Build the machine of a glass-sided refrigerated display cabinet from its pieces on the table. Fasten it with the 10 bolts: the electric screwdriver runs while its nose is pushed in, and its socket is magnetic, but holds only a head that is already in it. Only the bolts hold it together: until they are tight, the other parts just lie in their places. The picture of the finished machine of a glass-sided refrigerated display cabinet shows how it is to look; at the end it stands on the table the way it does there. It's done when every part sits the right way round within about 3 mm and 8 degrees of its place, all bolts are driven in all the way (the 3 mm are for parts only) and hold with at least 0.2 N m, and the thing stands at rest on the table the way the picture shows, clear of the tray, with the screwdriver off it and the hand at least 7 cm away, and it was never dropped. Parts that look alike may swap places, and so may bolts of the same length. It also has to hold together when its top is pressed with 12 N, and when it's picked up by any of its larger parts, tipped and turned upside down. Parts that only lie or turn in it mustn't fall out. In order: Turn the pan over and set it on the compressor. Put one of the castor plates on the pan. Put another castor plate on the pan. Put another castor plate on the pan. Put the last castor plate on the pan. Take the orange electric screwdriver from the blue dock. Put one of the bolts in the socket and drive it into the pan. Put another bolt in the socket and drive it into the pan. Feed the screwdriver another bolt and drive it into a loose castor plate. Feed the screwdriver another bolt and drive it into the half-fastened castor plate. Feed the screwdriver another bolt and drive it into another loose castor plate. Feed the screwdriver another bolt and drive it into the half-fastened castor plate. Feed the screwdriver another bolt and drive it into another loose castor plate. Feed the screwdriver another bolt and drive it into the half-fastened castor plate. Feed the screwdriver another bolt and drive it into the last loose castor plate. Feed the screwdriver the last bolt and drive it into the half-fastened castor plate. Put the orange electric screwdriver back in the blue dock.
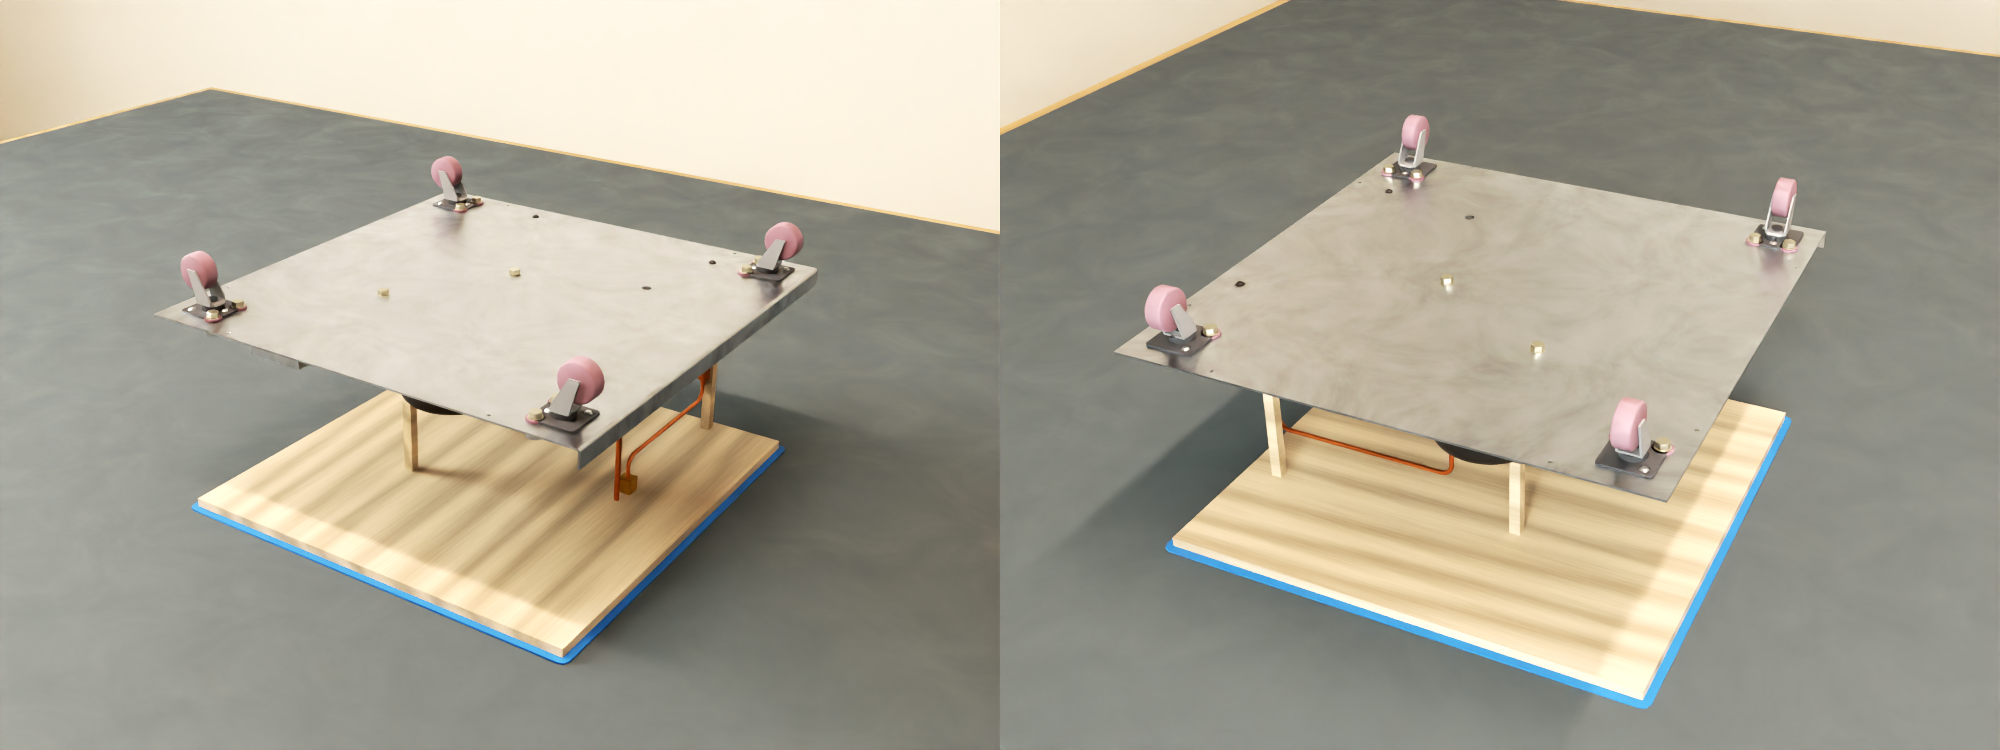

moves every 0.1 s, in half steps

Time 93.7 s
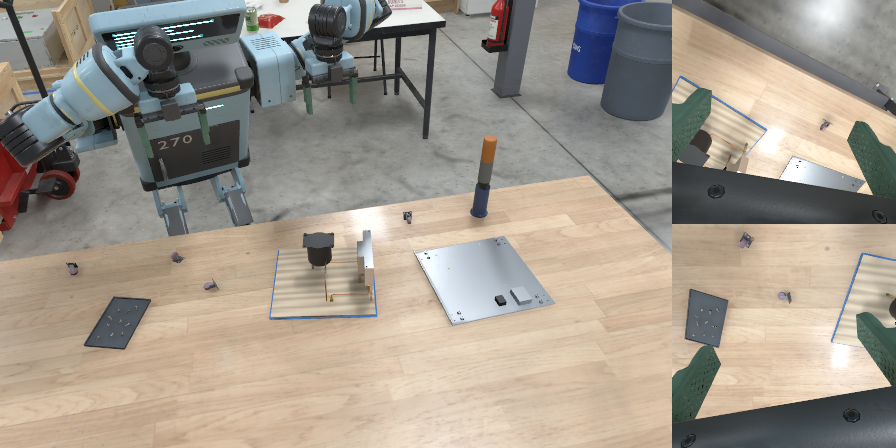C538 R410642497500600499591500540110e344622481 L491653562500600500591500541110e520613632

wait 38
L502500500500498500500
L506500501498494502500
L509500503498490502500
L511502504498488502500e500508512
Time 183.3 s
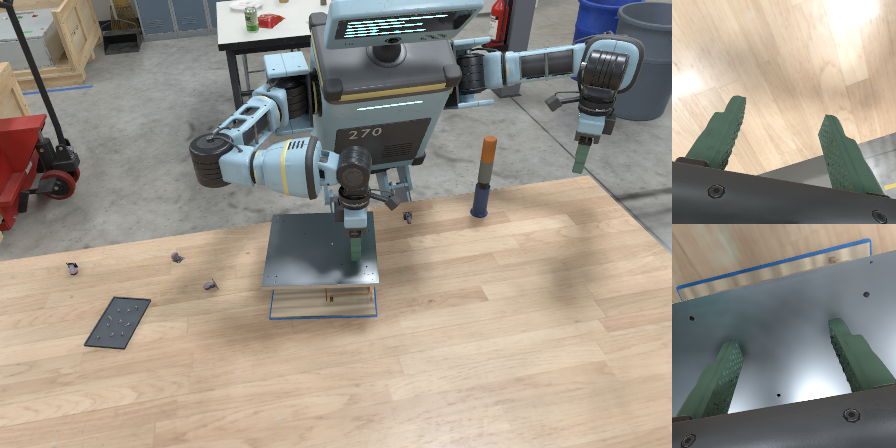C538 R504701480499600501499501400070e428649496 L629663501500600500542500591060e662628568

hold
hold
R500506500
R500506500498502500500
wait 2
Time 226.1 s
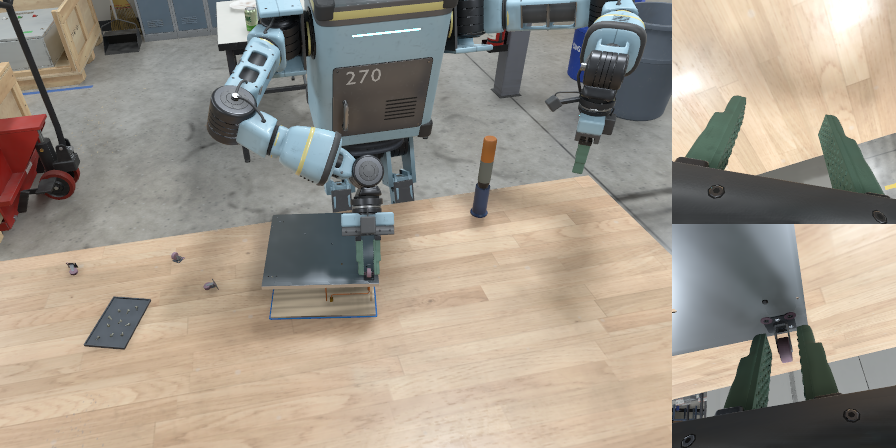C538 R510698455500579438600500500022e440626503 L629663501500600500542500591060e659600572

R501494504
R499488508
R500480512
R493470517502502498500
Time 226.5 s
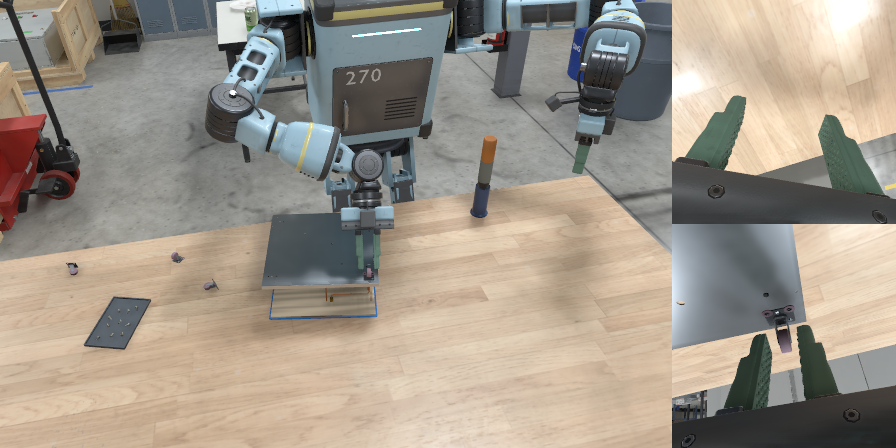C538 R510695457500579438600500500022e439625503 L630663501500600500542500591060e659600572

R481462521503506495500
R461462523508510488500e451472512
R441470524513516484520
R421486523519520479500
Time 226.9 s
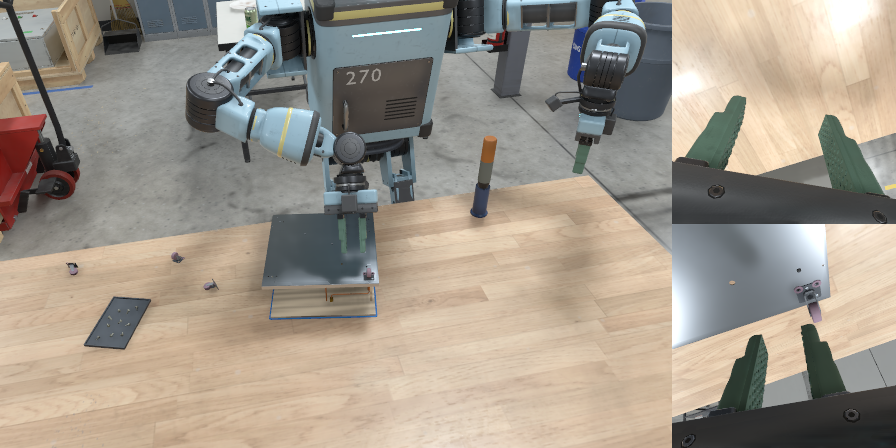C538 R500688462503583444599491490036e429620506 L630663501500600500542500591060e659600572

R406500520522524474500
R400508519522526474500
R398512521522528476500
R398512523525528478500
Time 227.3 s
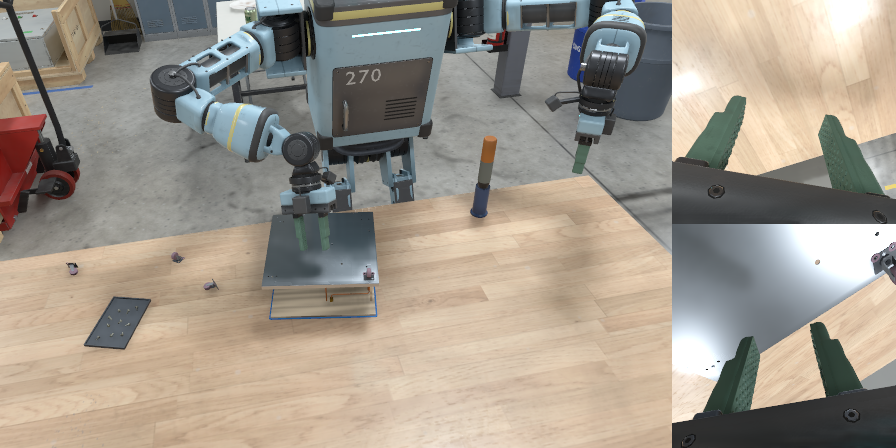C538 R478690467509590457592476468042e408620518 L629663501500600500542500591060e659600572

R398510523527528479500
R398510521527530479500
R398512519525530480500
R398520519526528484500
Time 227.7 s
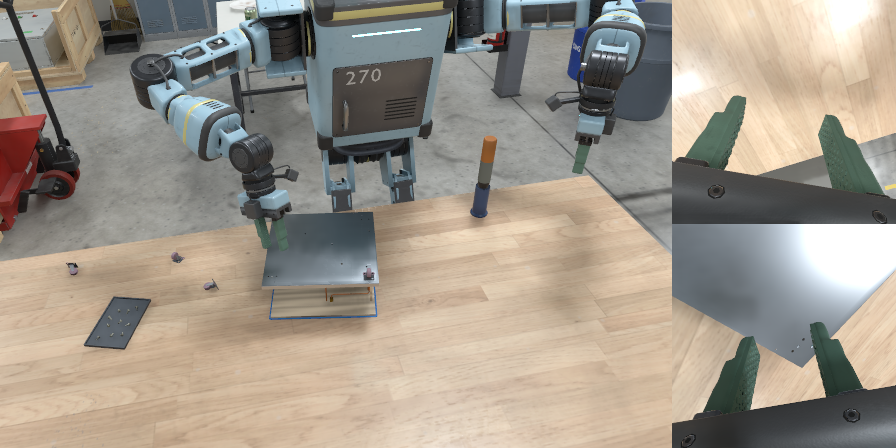C538 R456692471516595473578471444042e393619534 L629663501500600500542500591060e659600572

R400528521526528486500
R404540520526528486500
R404550520524528488500
R406556520524526488500e488500522
